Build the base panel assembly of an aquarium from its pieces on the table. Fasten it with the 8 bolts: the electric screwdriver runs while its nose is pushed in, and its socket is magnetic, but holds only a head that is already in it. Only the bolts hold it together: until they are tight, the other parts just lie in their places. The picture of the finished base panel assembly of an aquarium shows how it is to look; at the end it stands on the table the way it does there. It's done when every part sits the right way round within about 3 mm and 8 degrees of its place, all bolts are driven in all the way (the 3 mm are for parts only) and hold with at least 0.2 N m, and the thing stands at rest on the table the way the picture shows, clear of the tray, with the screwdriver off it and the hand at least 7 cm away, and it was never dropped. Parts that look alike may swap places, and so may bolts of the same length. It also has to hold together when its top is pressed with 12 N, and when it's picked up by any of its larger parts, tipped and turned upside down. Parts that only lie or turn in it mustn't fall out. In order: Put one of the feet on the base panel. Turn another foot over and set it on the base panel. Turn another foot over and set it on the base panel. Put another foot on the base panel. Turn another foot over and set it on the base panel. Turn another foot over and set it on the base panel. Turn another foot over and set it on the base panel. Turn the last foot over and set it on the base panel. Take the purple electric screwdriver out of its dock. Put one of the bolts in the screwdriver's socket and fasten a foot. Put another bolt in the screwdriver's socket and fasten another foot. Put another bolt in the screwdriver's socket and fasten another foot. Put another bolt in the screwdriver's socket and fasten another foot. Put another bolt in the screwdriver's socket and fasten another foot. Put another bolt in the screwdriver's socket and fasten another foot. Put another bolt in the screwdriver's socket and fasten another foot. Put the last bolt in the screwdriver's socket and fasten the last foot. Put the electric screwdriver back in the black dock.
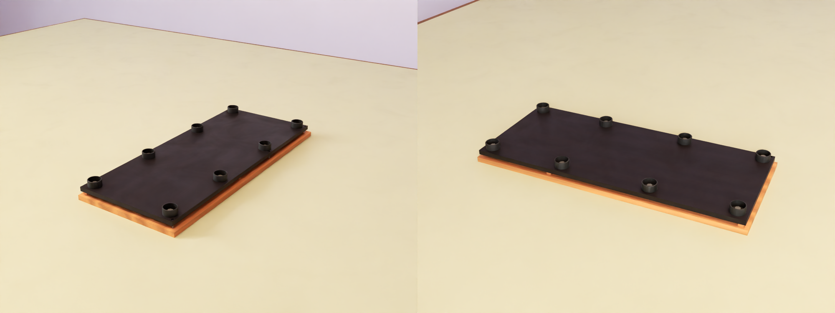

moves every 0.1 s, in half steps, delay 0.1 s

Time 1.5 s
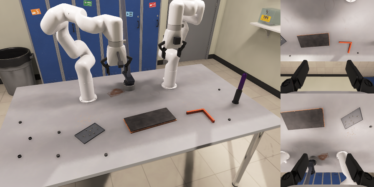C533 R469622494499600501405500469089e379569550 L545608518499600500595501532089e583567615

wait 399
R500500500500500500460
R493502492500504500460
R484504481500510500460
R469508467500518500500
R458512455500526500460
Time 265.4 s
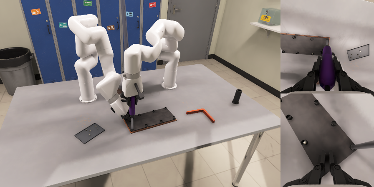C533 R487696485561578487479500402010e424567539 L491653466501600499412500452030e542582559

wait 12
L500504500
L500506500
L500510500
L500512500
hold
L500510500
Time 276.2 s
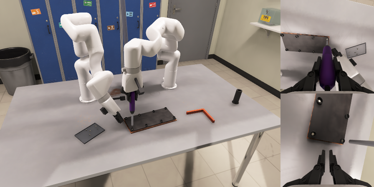C533 R470691476553584488554456428010e414565541 L491646465501600499412500452030e542582559

R474500487482468508500
R476500486480466509500
R477500484480466509500
R476500486482466508500
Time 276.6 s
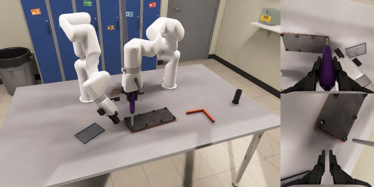C533 R465691473551585489571451450010e412565541 L491646465501600499412500452030e542582559

R476500486482468508500
R477500488482466508500
R477500488482466508500
R475500485483466507500
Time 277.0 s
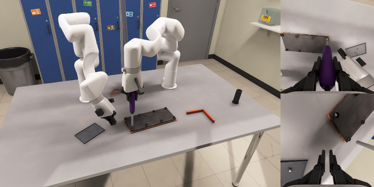C533 R460692470548587489584451476010e411565541 L491646465501600499412500452030e542582559

R476500486483466507500
R476500486483466507500
R477500488483466507500
R476500486482466508500
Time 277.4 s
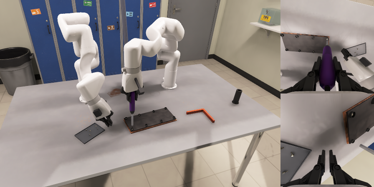C533 R455692468546588490589454503010e411565540 L491646465501600499412500452030e542582559

R477500488483466507500
R477500488483466507500
R476498486483464507500
R477500488484464509500
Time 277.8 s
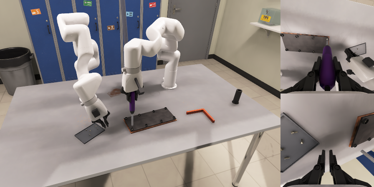C533 R450691465543590490587462531010e410565540 L491646465501600499412500452030e542582559

R475500485486466508500
R474500487486466508500
R473500486485466506500
R476500486485464506500
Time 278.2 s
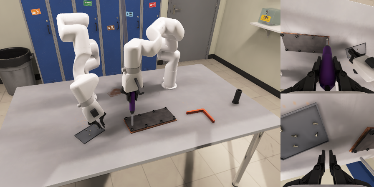C533 R445691462540591491578471556010e410565539 L491646465501600499412500452030e542582559

R476500486486464508500
R478500485486464508500
R476500486486464508500
R476500486486464508500
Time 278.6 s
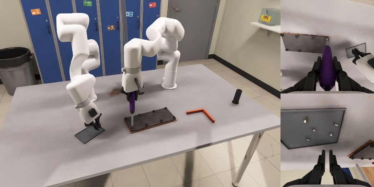C533 R440691459538592492561482577010e410565538 L491646465501600499412500452030e542582559

R475500485486464508500
R478502485488466507500
R477506488488468507500
R482514492490474506500
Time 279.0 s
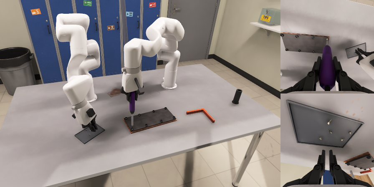C533 R435691456535593492540493591010e410565537 L491646465501600499412500452030e542582559

R487522494493482504500e528506481
R494524497497488502500
R498520497
hold
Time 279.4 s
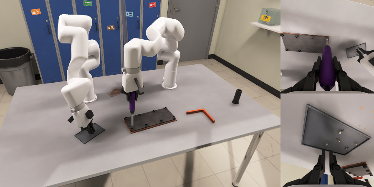C533 R432695455533594492526499597010e415566533 L491646465501600499412500452030e542582559

R501504502
hold
hold
hold
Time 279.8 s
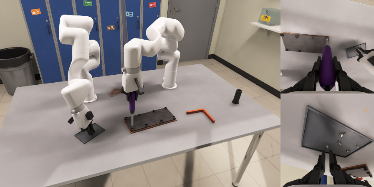C533 R432697455533594492526499597010e416567532 L491646465501600499412500452030e542582559

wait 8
R502504499
R502508499
R500510500
R499510498
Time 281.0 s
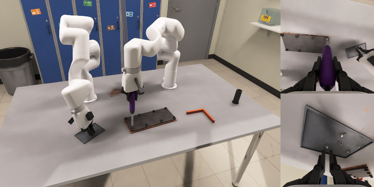C533 R432698454533594492526499597010e417567531 L491646465501600499412500452030e542582559

R500510500
hold
hold
R498502501
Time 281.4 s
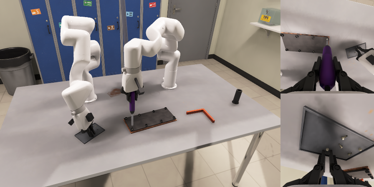C533 R432699454533594492526500597010e419568530 L491646465501600499412500452030e542582559

R498502501500500500495
R498502501500500500495
R498502501500500500495
R500502500500500500493
hold
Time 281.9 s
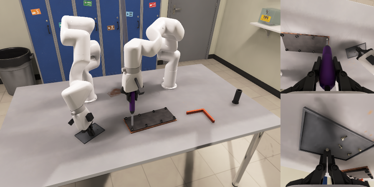C533 R432699454533594492526499597002e419568530 L491646465501600499412500452030e542582559

hold
hold
hold
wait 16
R500496500 L500492504
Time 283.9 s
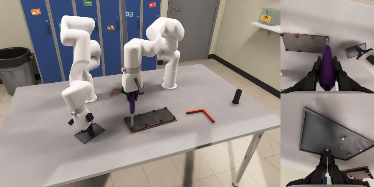C533 R432699454533594492526499597002e419568530 L491646465501600499412500452030e542582559

R501490502 L503484510
R504480500502504499500 L510470524
R510474501505508497500 L518462543500502500500
R515476503511516496500 L523456556
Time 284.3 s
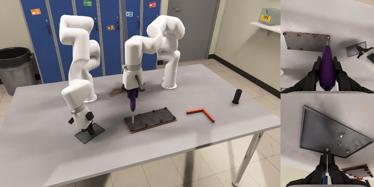C533 R433697455533594492527498596002e417567531 L492642469501600499412500452030e543580561

R523482507517522493500 L526454561
R530488508518526492500 L523466551
R532492507521530492500 L515476538
R530496508522530494500 L507488519
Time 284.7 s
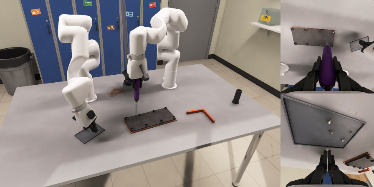C533 R438693456537593497542486589002e415566534 L497634480501600499412500453030e548572573

R530496508523530491500 L502494508
R530494508523530491500
R530496508524528493500
R530494508523528496500
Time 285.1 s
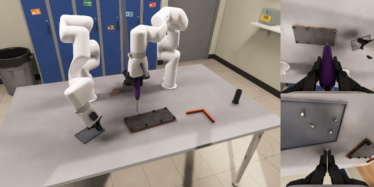C533 R444692458542591504560469574002e416567533 L497634482501600499412500453030e549570575

R530496508523528496500
R530496508525530495500
R532496507525528495500
R532494507526528497500
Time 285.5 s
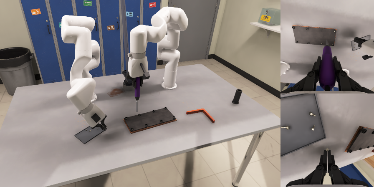C533 R450692459547588510572456554002e419567531 L497634482501600499412500453030e549571575

R530496508527528498500
R530496508526528497500
R532494507526528497500
R530494508527528498500
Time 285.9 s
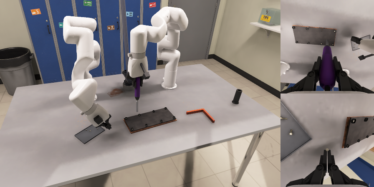C533 R457691461551584516579446529002e421568530 L497634482501600499412500453030e549571575

R530494508526526501500
R531496510526526501500
R532496507528526500500
R530496508528526500500
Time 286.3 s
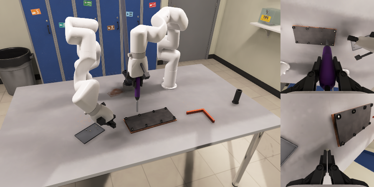C533 R463690462555581522583444502002e424569528 L497634482501600499412500453030e549571575

R532494507528526500500e521508492
R530496508529526502500
R530496508530524503500
R529494506530524503500
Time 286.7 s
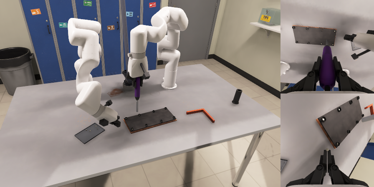C533 R470689464559576528581447475002e428571526 L497634482501600499412500453030e549571575

R531494510530524503500
R530496508530524503500
R532496507530524503500
R530494508530524503500
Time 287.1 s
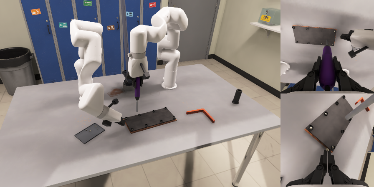C533 R476688465562571533576457451002e431573524 L497634482501600499412500453030e549571575

R530494508531522505500
R530494508531522505500
R532494507531520505500
R529496506529520506500
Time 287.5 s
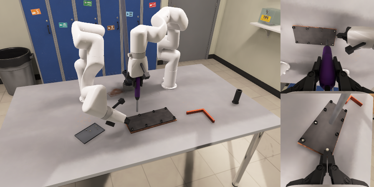C533 R483686467565566538568473431002e433575522 L497634482501600499412500453030e549571575

R532494507532520507500
R531496510530518508500
R532494511525516506500
R533494518518512503500
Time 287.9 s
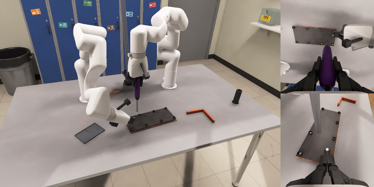C533 R489685468567560543558492419002e436577520 L497634482501600499412500453030e549571575

R534496522511508503500
R528496516505504501500
R521496513
R511498507
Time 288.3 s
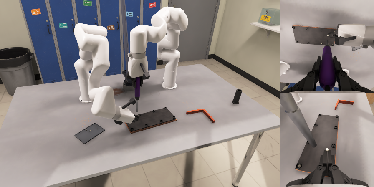C533 R495684472568558544554500416002e437577521 L497634482501600499412500453030e549571575

hold
hold
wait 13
R499500503500498500500
R495500507500494500500
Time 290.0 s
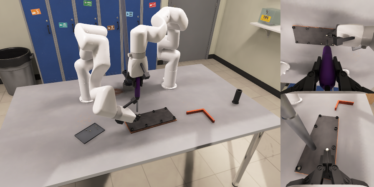C533 R496684473569558544554500416002e437577522 L497634482501600499412500453030e549571575

R490498515500490500500e505500504
R485498522500490500500
R486498527500490500500
R487498521
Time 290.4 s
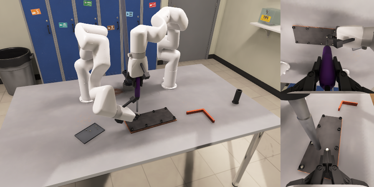C533 R495684476566558548559500419002e437577523 L497634482501600499412500453030e549571575

R492494514
hold
R500494500
hold
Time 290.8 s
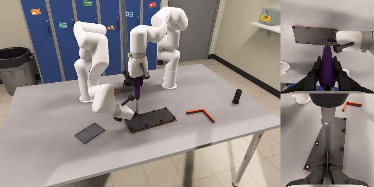C533 R493683479565558549561499420002e435575524 L497634482501600499412500453030e549571575

hold
R500498500
R500496500
R500494500
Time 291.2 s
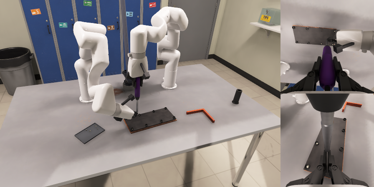C533 R493683479565558549561499421002e435575524 L497634482501600499412500453030e549571575

R500496500
hold
R500498500
hold
